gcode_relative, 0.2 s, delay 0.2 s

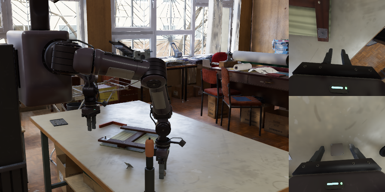R 507 -177 14, 0 0 -100, -69 -72 0, 84. L 385 319 111, 0 -1 -100, -86 -51 0, 29. Base. Camera -292 -1245 651, 54 82 -21, 84 -55 0

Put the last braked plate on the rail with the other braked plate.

T1 G91 G1 X-0.2 Y0.6 Z-0.7 A0.0 B0.0 C0.0 S40.3
